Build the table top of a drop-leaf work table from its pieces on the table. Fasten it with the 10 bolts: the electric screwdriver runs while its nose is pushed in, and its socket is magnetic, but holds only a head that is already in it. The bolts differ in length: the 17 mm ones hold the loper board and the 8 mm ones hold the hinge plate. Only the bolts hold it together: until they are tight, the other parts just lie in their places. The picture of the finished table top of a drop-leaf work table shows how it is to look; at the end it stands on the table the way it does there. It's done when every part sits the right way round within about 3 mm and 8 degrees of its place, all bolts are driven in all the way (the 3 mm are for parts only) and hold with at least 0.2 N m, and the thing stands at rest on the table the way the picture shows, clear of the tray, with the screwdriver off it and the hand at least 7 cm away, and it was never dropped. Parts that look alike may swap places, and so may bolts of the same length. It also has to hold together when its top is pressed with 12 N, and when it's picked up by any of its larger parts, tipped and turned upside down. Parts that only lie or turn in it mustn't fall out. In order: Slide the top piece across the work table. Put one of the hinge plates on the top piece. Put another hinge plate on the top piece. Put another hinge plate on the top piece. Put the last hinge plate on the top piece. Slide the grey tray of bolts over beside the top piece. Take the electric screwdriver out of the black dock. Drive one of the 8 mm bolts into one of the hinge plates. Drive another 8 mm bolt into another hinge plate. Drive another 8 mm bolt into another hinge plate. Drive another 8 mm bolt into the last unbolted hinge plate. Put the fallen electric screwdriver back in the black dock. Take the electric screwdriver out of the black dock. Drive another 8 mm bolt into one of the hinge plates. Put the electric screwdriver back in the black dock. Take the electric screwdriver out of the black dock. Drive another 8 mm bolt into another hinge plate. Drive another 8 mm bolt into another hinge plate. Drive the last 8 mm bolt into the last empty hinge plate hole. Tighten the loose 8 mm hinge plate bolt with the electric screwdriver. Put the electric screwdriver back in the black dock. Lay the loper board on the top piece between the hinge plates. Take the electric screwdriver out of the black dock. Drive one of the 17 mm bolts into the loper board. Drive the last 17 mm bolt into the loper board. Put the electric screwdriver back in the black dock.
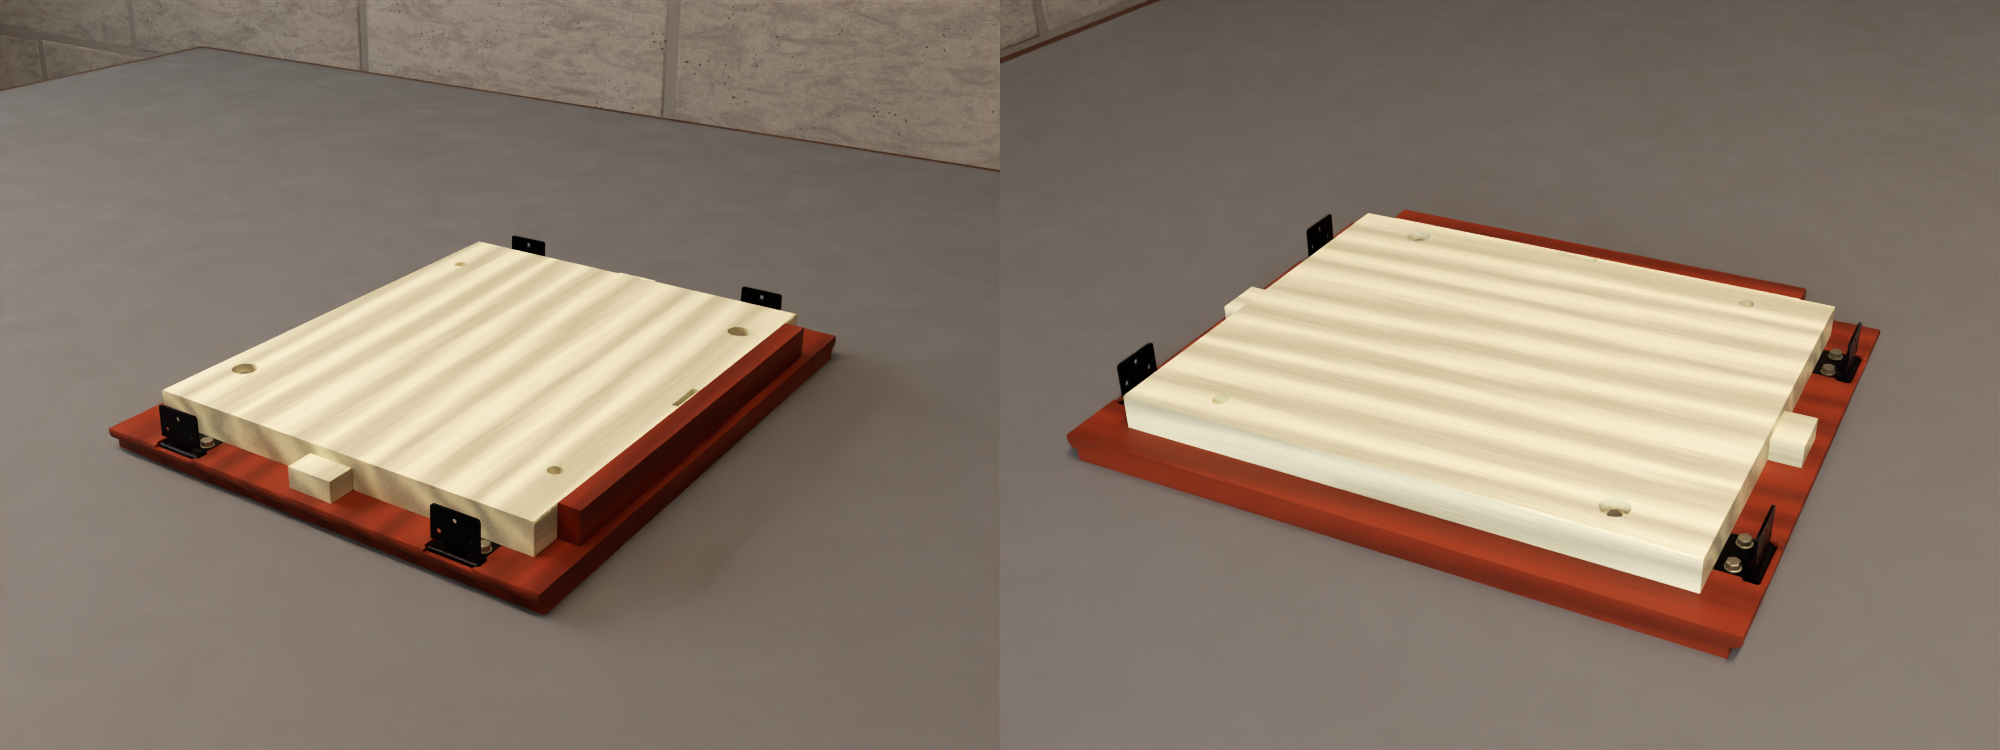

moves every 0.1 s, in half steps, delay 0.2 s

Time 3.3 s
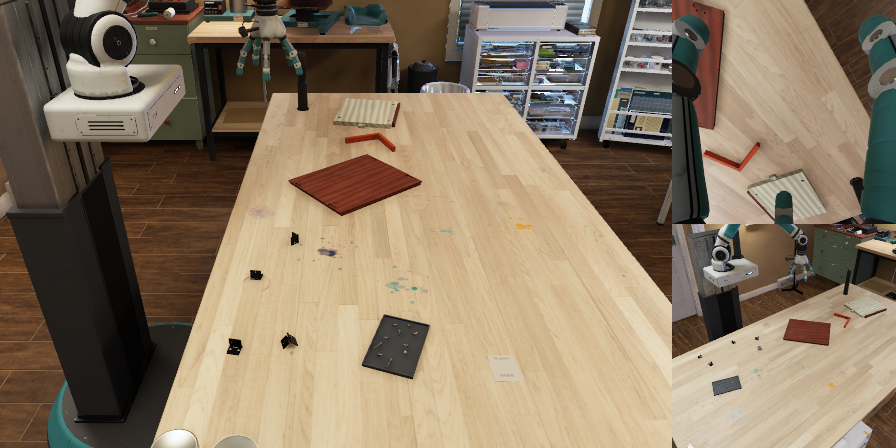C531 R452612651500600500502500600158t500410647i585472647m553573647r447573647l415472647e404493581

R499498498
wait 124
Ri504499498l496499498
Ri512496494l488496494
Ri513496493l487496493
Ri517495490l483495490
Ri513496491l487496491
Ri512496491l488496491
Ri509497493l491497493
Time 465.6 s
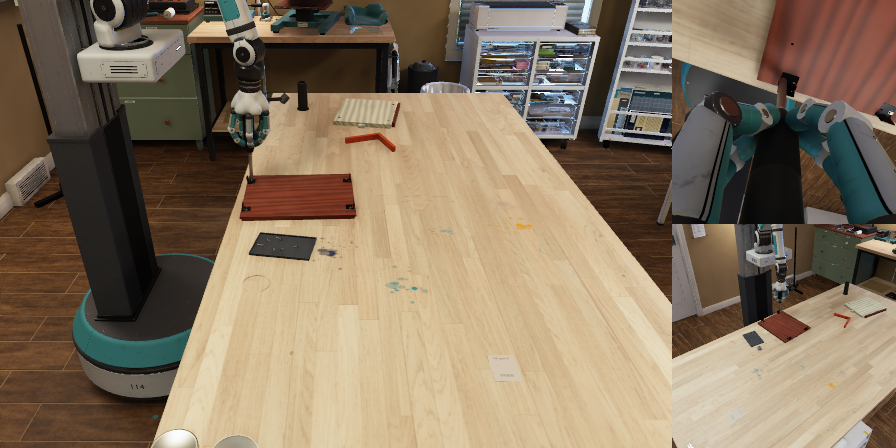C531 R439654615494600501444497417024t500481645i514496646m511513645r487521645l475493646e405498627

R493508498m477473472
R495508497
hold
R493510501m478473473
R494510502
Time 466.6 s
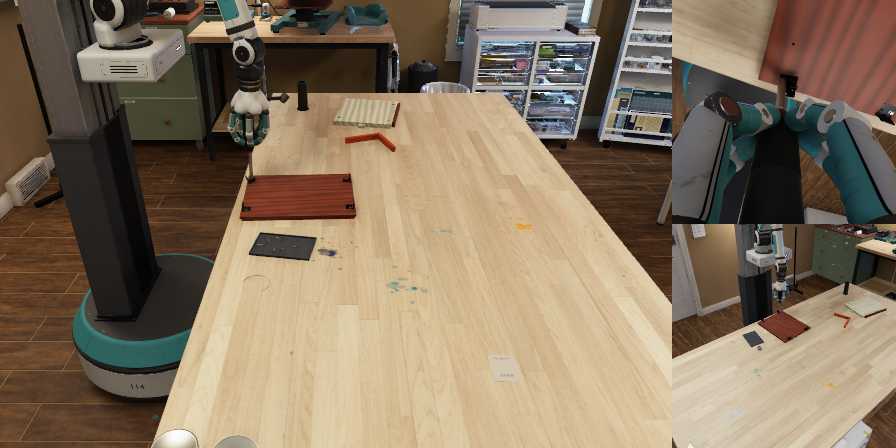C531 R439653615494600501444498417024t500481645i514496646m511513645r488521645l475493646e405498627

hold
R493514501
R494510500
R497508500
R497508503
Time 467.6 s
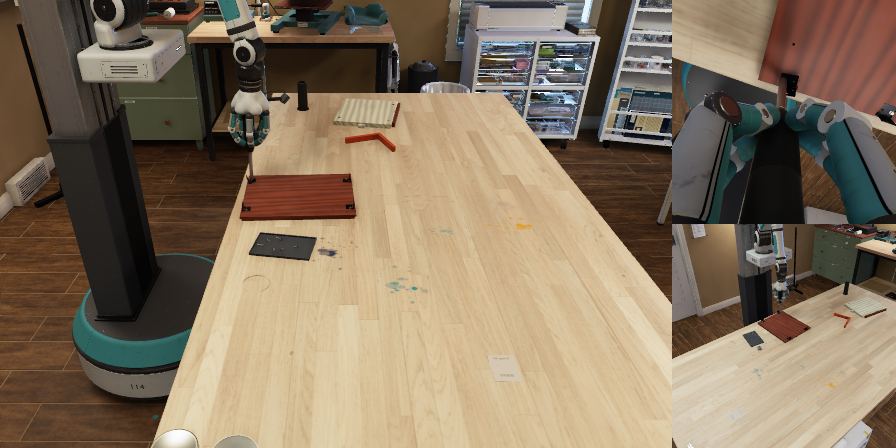C531 R439654615494600501444498417024t500481645i514496646m511512645r489521645l475494646e405498627

R493508495
R495508497
R497508497
R499508498
R496508501r517469476
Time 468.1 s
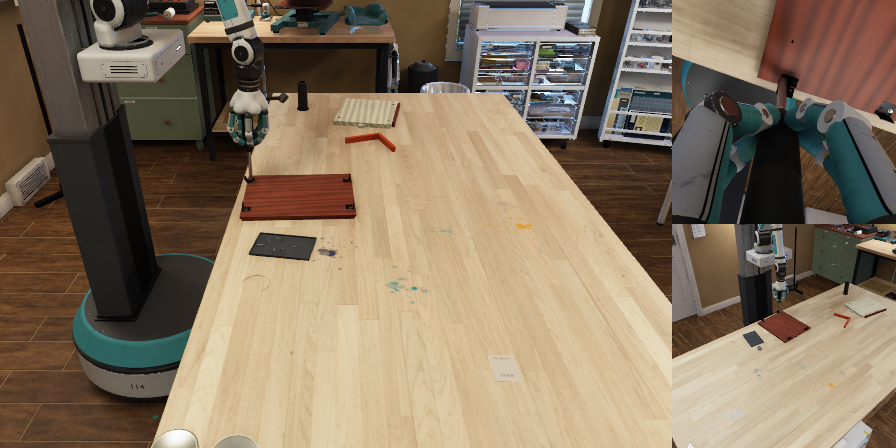C531 R439653615494600501444498417024t500481645i514496646m512512645r490522645l475494646e404497627

R493508504
hold
Rm477473473
hold
hold
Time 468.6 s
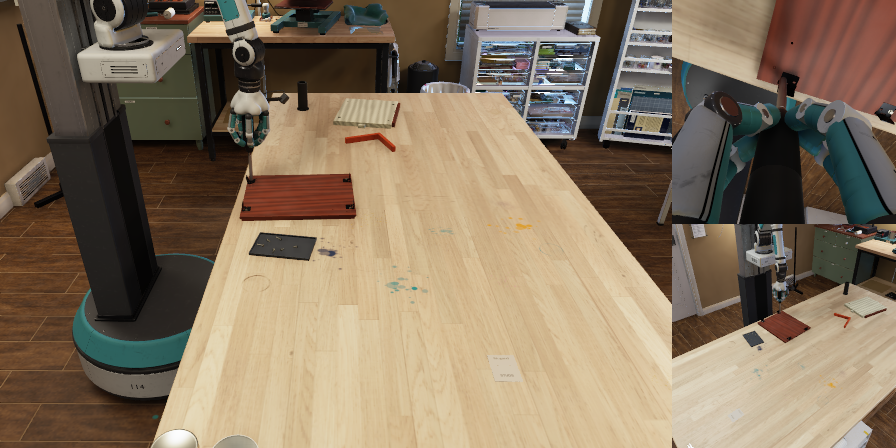C531 R439654615494600501444498417024t500481645i514496646m512512645r490522645l475494646e405498627

hold
hold
R496508501
R494510500
hold
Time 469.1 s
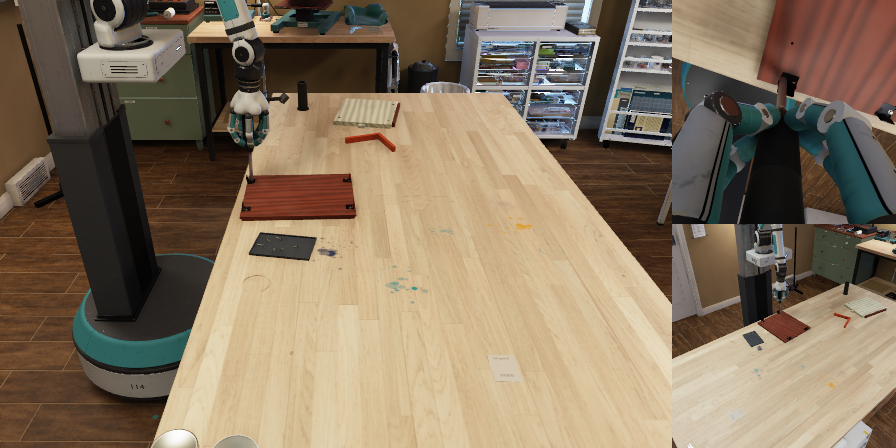C531 R439654615495600501444498417024t500481645i514496646m512512645r490522645l475494646e405498627

hold
hold
R493508501
hold
hold
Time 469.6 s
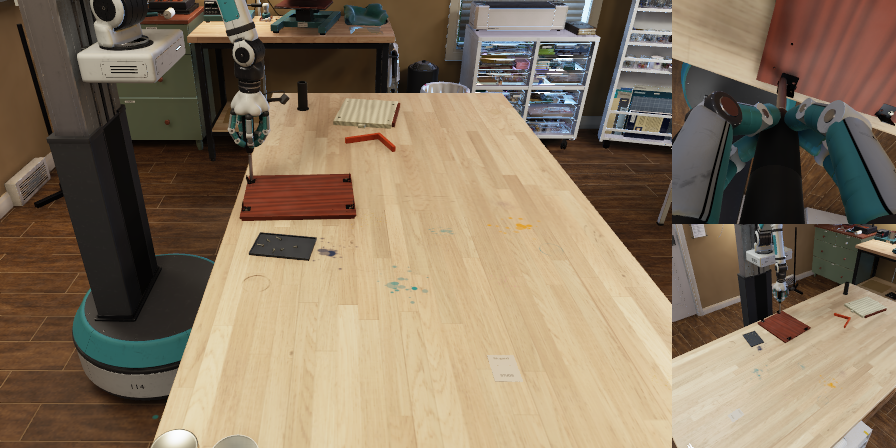C531 R439654615494600501444498417024t500481645i514496646m512512645r490522645l474494646e405498627

R493510501m477474473
R493512501r516468476l537508475
hold
Ri466511471r517469476
hold
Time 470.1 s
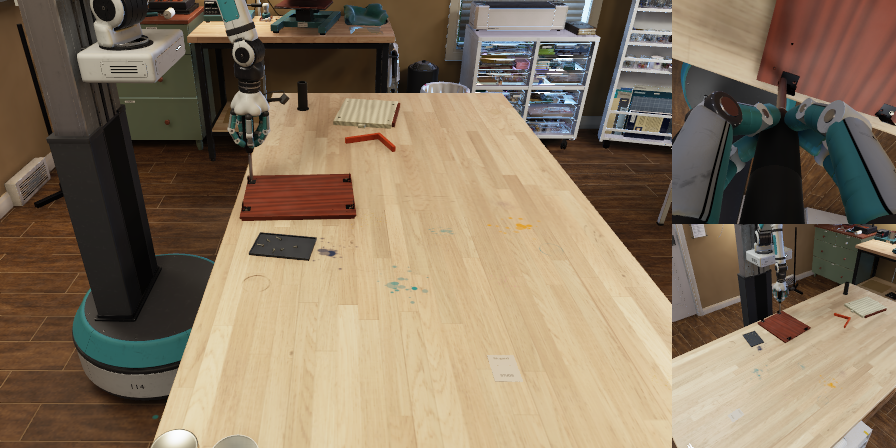C531 R439654615494600501444498417024t500481645i514496646m512512645r490522645l474494646e405498627

hold
hold
R493508501m477474473
R496504501
R498502501i469517471m474480475r508466477l540498474
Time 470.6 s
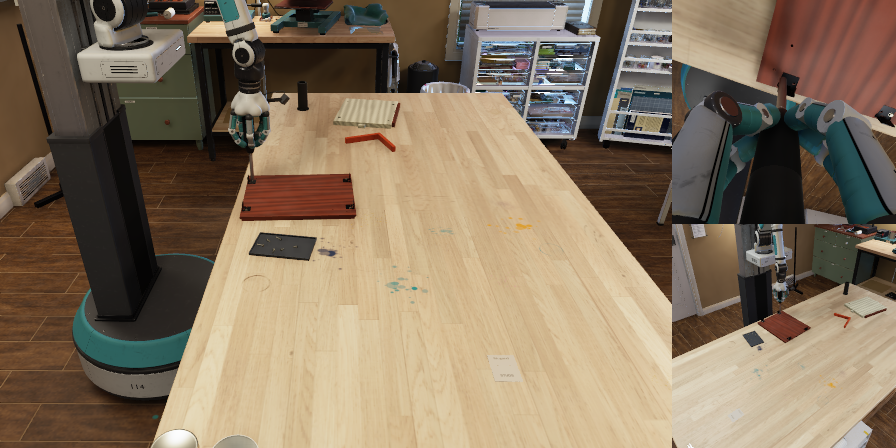C531 R440655615495600501444498417024t500481645i514495646m513511645r491522645l474495646e405498627

R494502502i472521472m472486478r501465479l541487475
R491504505i472523472m471488479r499464479l541484475
R488504505i472524472r499463479l542484474
R487506503m471488478l543485473
R484506500i473525471m471488478r500462478l543485473
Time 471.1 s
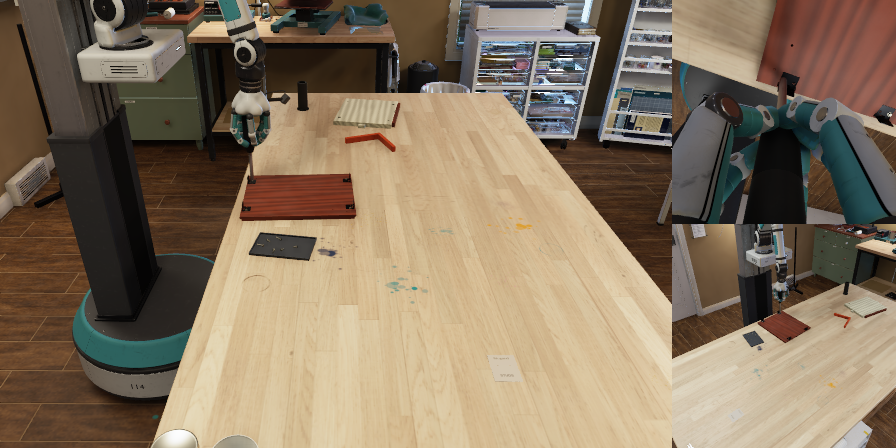C531 R440654615494600500444497417021t500483644i509489645m514503642r500523643l473504645e405498627

R487504498r502462477l544486472
R490504495i474524472m473487479l546490471
R496506495i475522475m478485480r512465475l546499471
R497506500i481512482m486480481r522468474l524527481
R495506504t500520487i483508485m490477481r527470473l516531486
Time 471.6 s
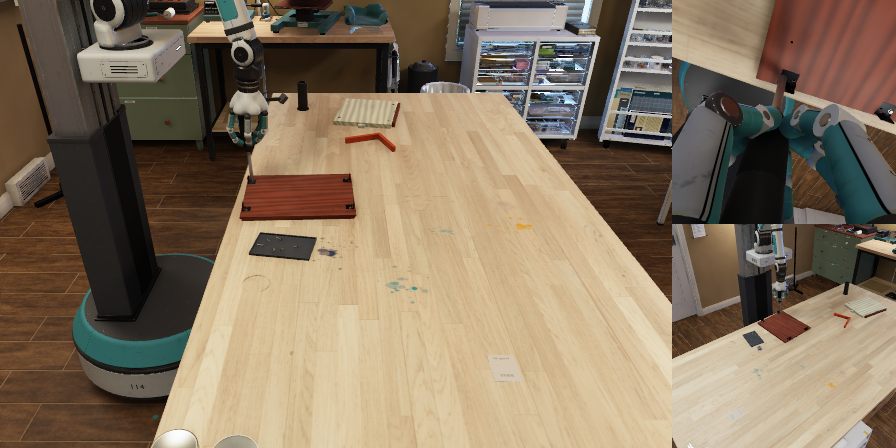C531 R439654615495600500444497417019t500483644i508497643m505509643r483519646l471484647e405498627

R492508507i483507485m491476480r528470472l515533485
R491508508i483506485m491475480r528469472l514535485
Ri482505485m491474479l513538484
Rt499518487m491473478r527468471l511539483
Rt499515489i476505479m491474479l512540482
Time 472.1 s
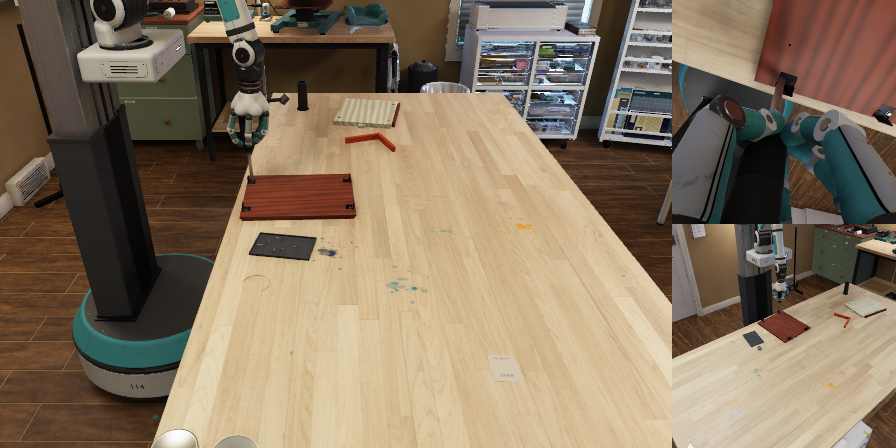C531 R440655615495600500444497417020t500487643i505502641m501512642r480521646l489480641e405498627

Rt499514490m492473479r524465470l511542482
Rt499513490r523463468l511544480
R496502501t500515489m488476478r512470479l522521481
R494496500r511476482l521494487
R497488500t500516489i482508483m487481482r508478485l520492490
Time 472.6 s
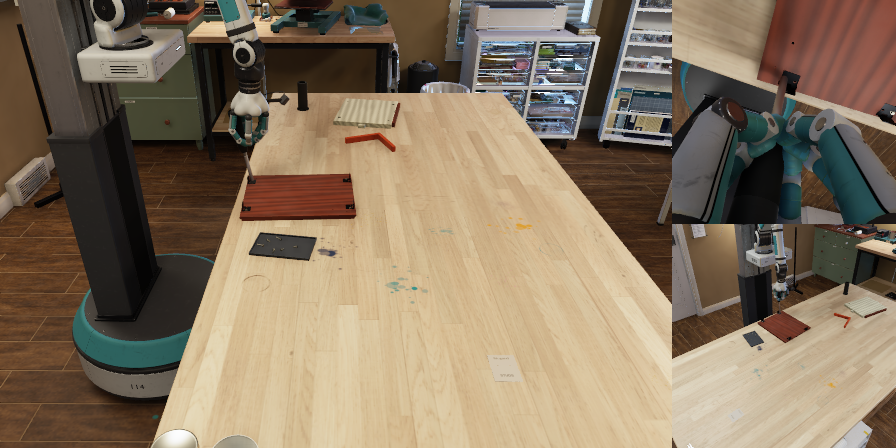C531 R439655615494600501444497417008t500490641i502499639m502508641r496517641l489493640e406498627

Rt500506496i496504495m494493493r500489495l506495498
Rt500493502i515498504m505509503r491503504l489493507
Rt500487504i523495507m509516505r487509507l482491509
Rm508514504r489510506l484492507
Rr493507504l491495504
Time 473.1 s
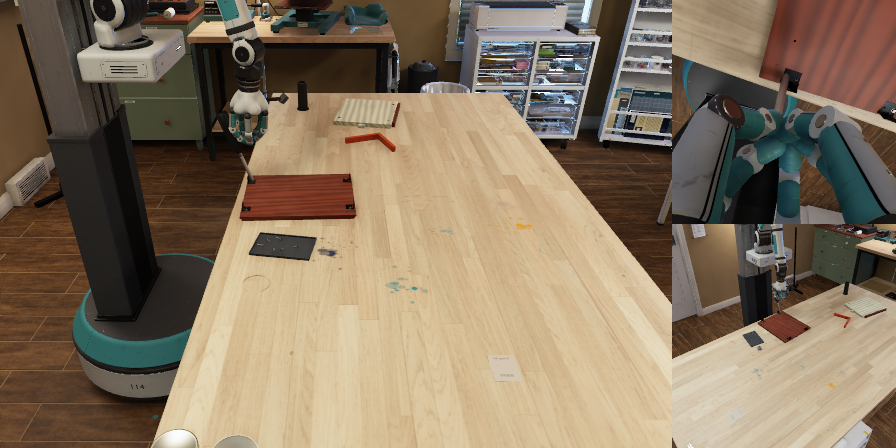C531 R439654615493600501444497417010t500485643i504496640m508508642r496512640l491500639e405498627

Rr494505502
hold
R494498500499500496500r494504502
R492496499496500490500
R490496501498500489500r494503502
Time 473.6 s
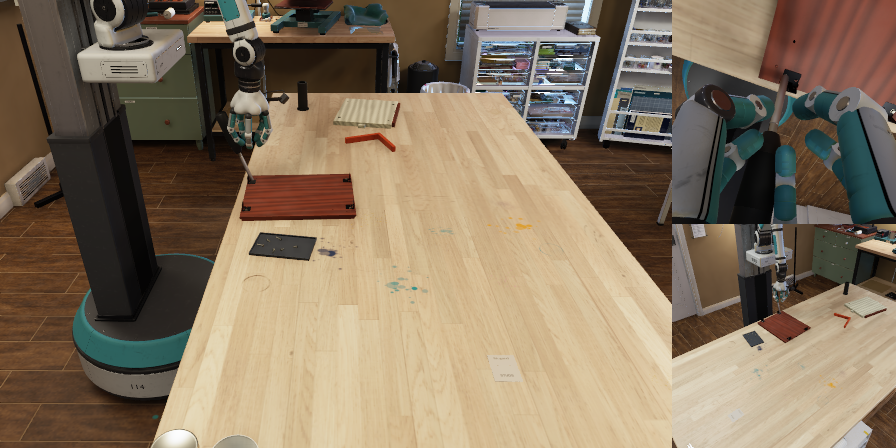C531 R439654615493600501444497417035t500474647i524492647m516521646r487520646l475492647e405498627

R491496502499500493500r494503502
hold
Rr502499499
R499500498t500501500i499501500r504498499l501501500
Rt500504498i494502497m497496498r506494496l506502497
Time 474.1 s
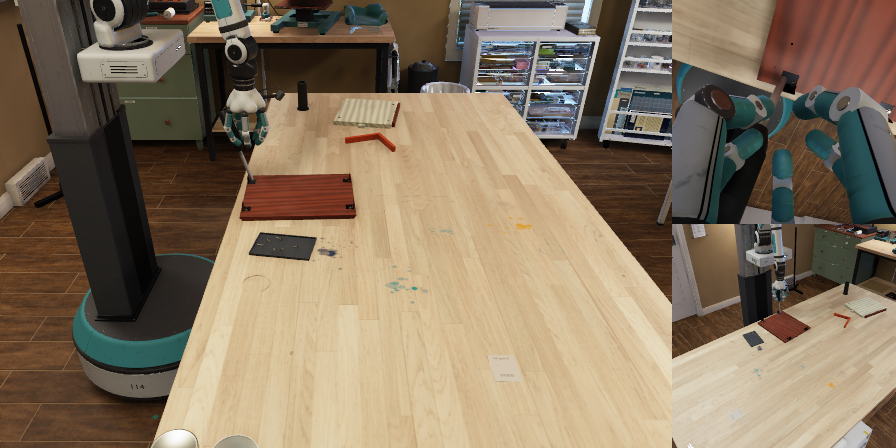C531 R438653615500600500444500417040t500474647i525491647m516522646r481524648l475491647e403496628

Rt500508497i489504495m493491496r508490495l511504495
R499502498t500510495i487505493m491488493r509488493l513505493
R499504498t500512494i484506491m489486491r511486491l516506491
Rt500517490i477507484m486481484r514480484l523508484
Rt500517490i478507484m487481484r513481484l522507484
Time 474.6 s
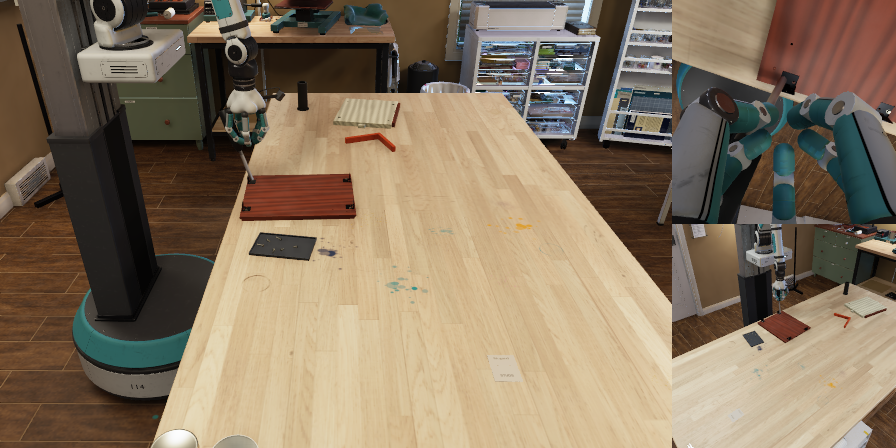C531 R438654615500600500444500417020t500481644i515495642m510514643r490514643l485495642e403496628

Rm488483485r513483485l519507486
Rt500514491i482507486m488483485
Rt500515490i481507485r512483485l519507485
Rm487482484
Rr513482484
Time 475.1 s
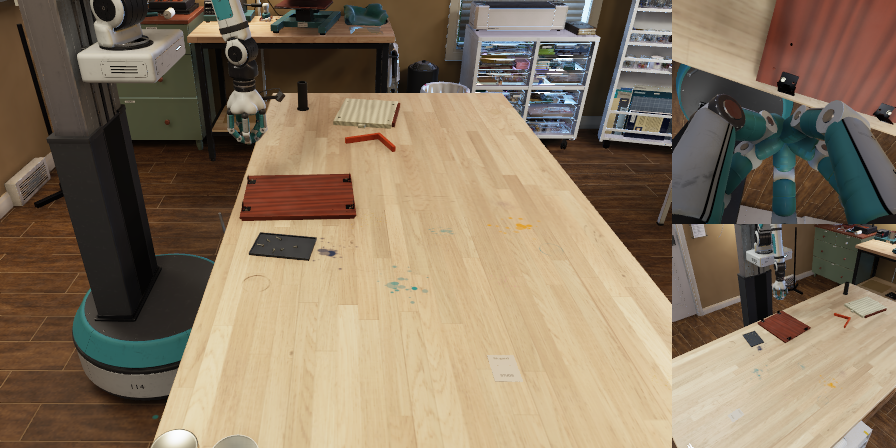C531 R438654615500600500444500417003t500489640i506497638m505508639r495507639l494497638e403496627

Rt500516490i480507484m487482483
Rr513482483l520507484
Rt500516489m487481482l520508484
Rt500517489i479507483r513481483
Rt500517488m486481482l521508483
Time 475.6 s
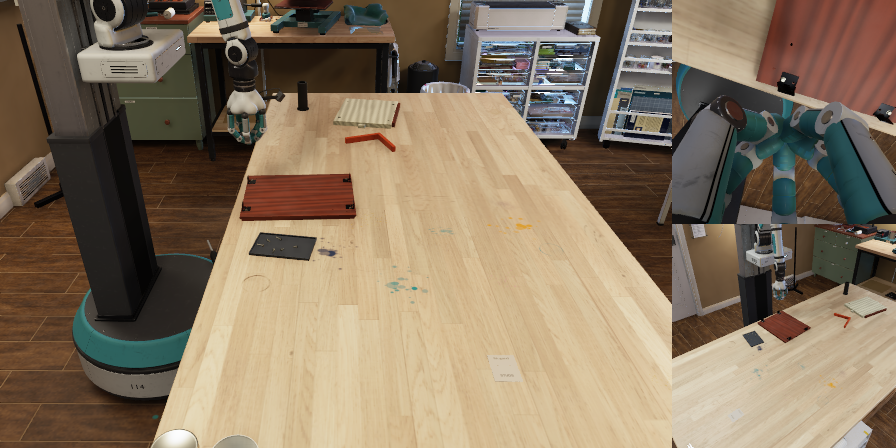C531 R438654615500600500444500417003t500489642i506498639m505508640r495507640l494497639e403496627

Rr514481482
Rt500517488i479507482m486480481l521508482
Rr514480481
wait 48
R497500500
R497502500
R497504500
R499506498
hold
R499502498
hold
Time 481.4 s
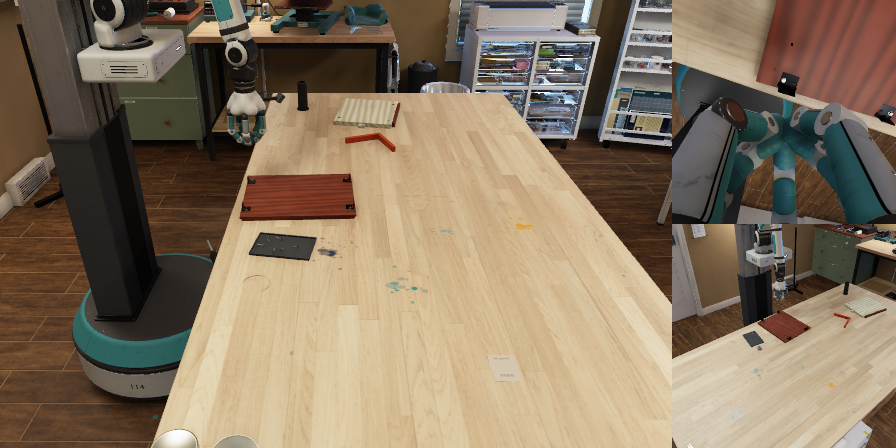C531 R438655615500600500444500417003t500489642i506498639m505508640r495507640l494497639e404497627

hold
R498500501
hold
R499500498
R499500498
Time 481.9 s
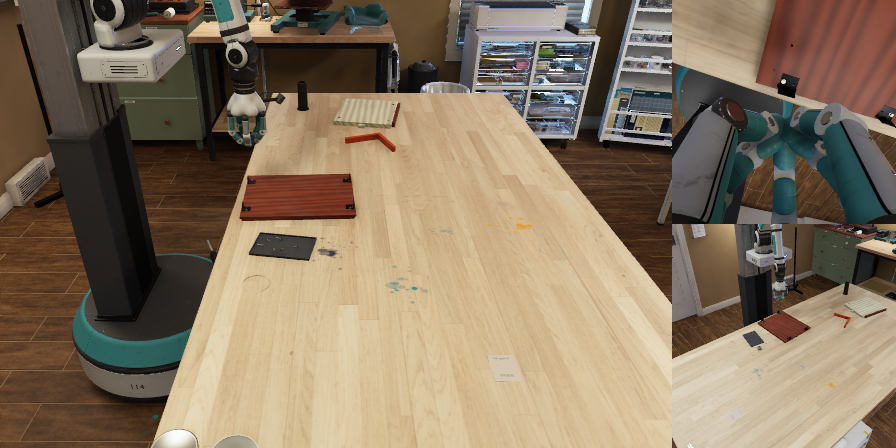C531 R438656615500600500444500417003t500489642i506498639m505508640r495507640l494497639e405497627

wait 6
R497502500
R497506500
R499506498
hold
hold
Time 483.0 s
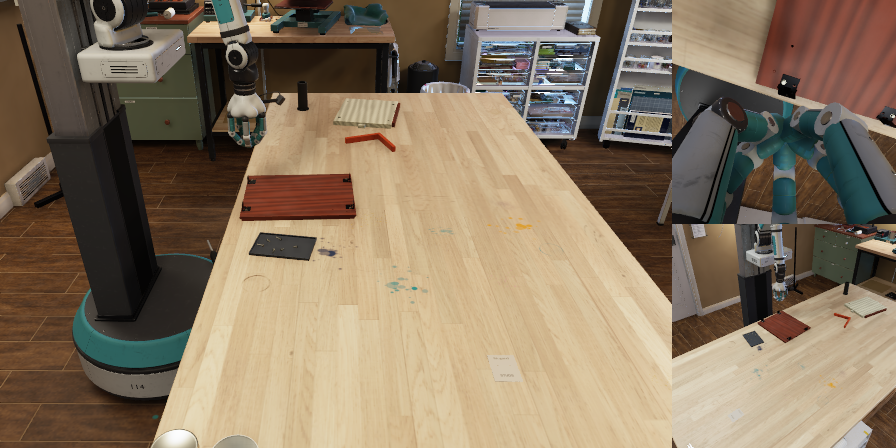C531 R438657615500600500444500417003t500489642i506498639m505508640r495507640l494497639e405498627

hold
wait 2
R497502500
R497506500
R497506500
hold
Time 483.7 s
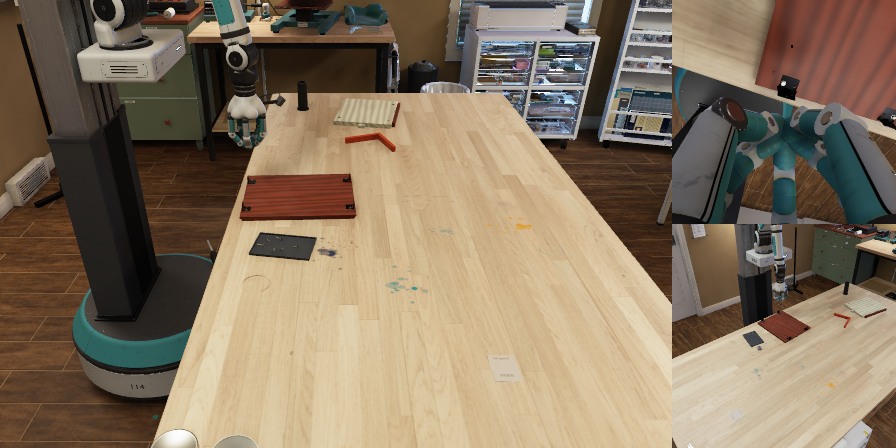C531 R438658615500600500444500417003t500489642i506498639m505508640r495507640l494497639e406499627

hold
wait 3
R499502498
R499506498
R499506498
hold
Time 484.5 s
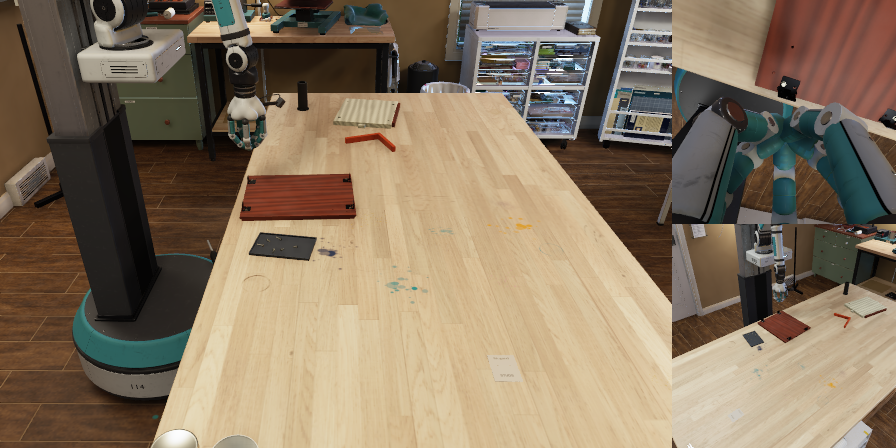C531 R438658615500600500444500417003t500489642i506498639m505508640r495507640l494497639e407499626

hold
hold
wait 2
R500502500
R498506501
hold
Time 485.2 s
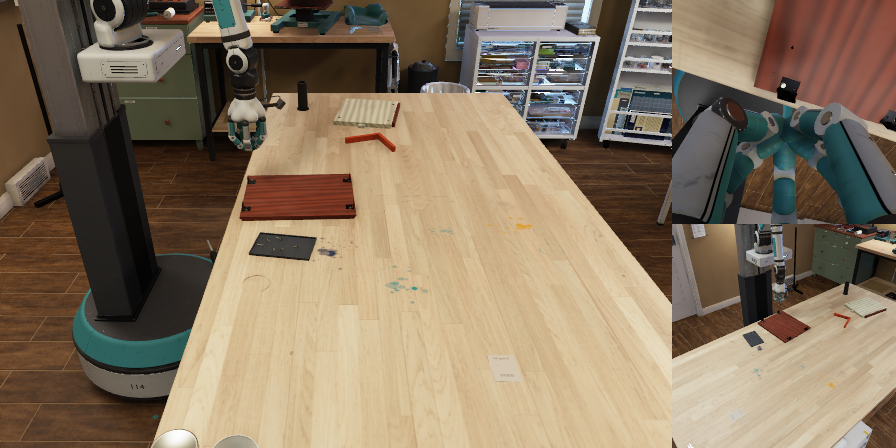C531 R438659615500600500444500417003t500489642i506498639m505508640r495507640l494497639e408500626

hold
R499500498
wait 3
R497502500
R497506500
hold
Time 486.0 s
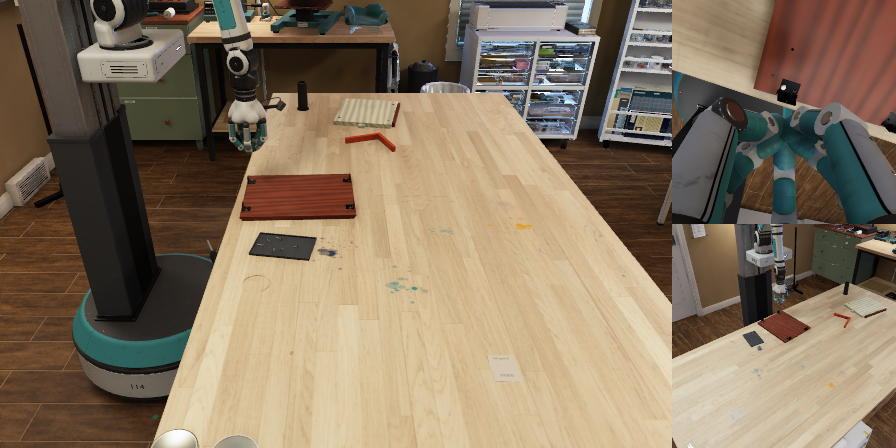C531 R438661615500600500444500417003t500489642i506498639m505508640r495507640l494497639e409501626

R499500498
hold
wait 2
R499500498
R499502498
R499506498
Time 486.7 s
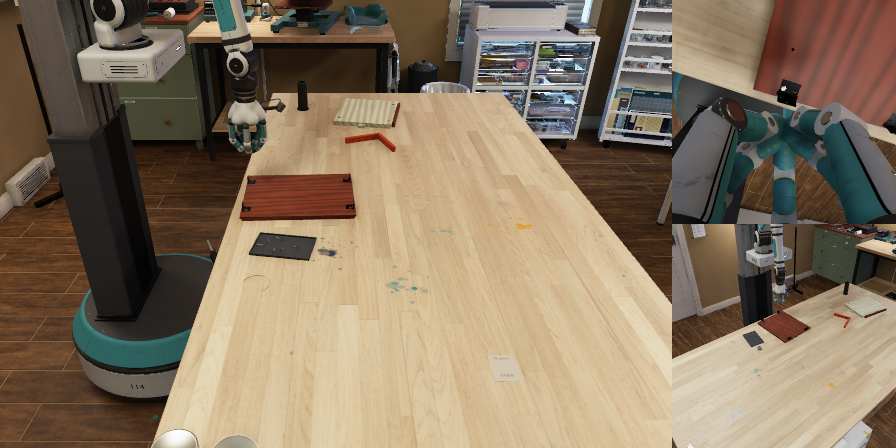C531 R438662615500600500444500417003t500489642i506498639m505508640r495507640l494497639e409502625

hold
hold
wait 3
R498500501
R497504500
R497508500
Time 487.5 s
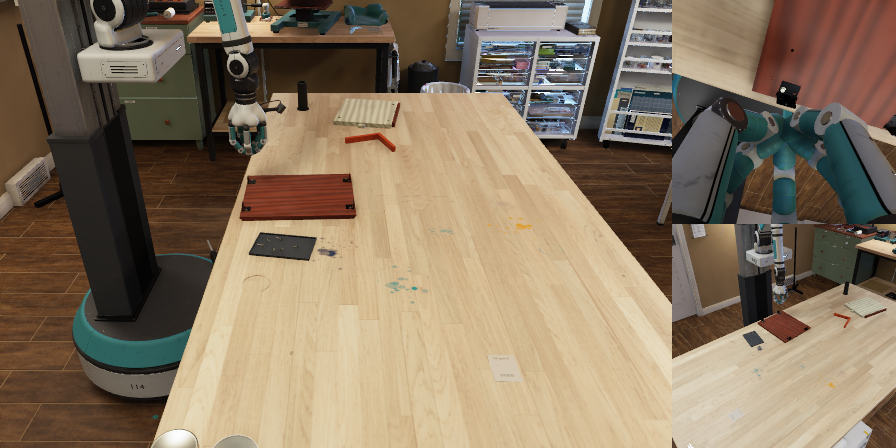C531 R438663615500600500444500417003t500489642i506498639m505508640r495507640l494497639e410502625

hold
hold
R499498498
hold
hold
hold
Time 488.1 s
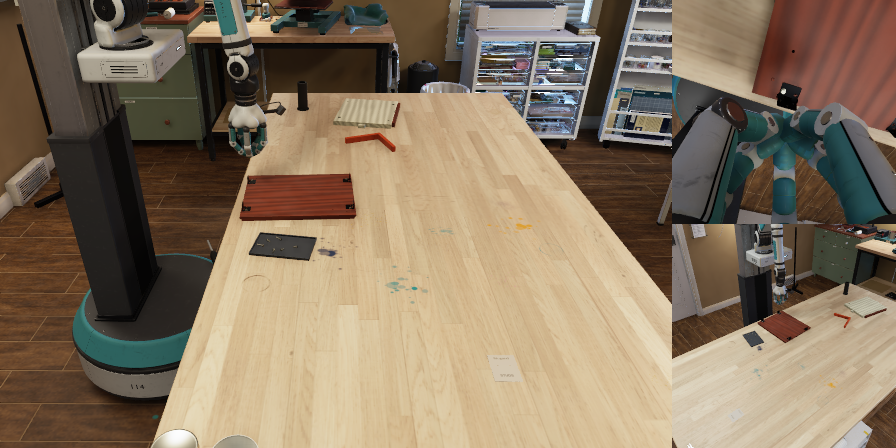C531 R438664615500600500444500417003t500489642i506498639m505508640r495507640l494497639e411503625

R497504500
R497506500
R499504498
hold
hold
hold
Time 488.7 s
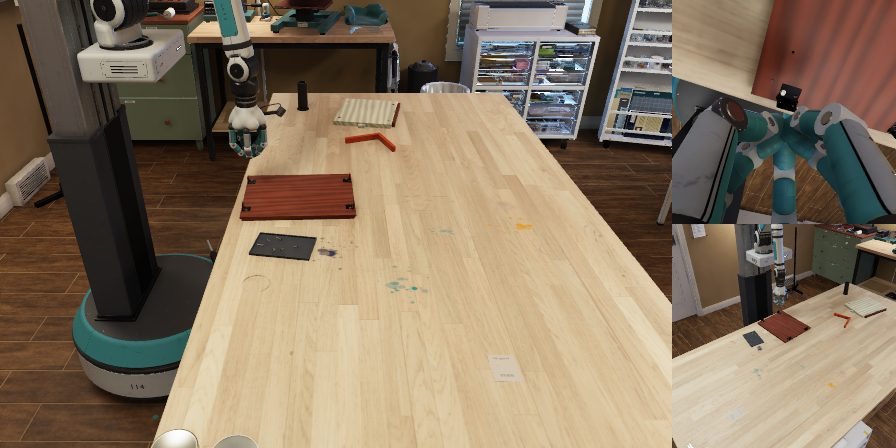C531 R438665615500600500444500417003t500489642i506498639m505508640r495507640l494497639e412504624

hold
R498500501
R498504501
R499506498
hold
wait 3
